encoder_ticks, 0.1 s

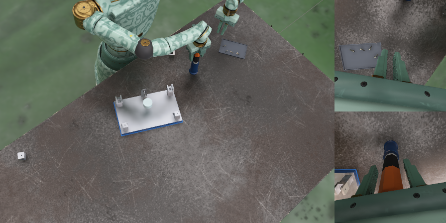R joints 99 -13 -95 68 122 -102 126, 458 135 144, 1 0 -100, 22 98 0, 52. L joints 59 79 -51 118 -114 92 -64, 427 334 154, 9 -30 -95, -95 -31 1, 13. Torso joints 268. Base. Camera 1129 -754 1795, -29 31 -90, 65 76 6
3179,1901,963,2824,3442,882,3481,52,2721,2947,1467,3392,753,3096,1318,13,268,0,0,2048

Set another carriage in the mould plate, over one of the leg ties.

3182,1900,965,2822,3445,880,3481,52,2721,2947,1467,3392,753,3096,1318,13,268,0,0,2048
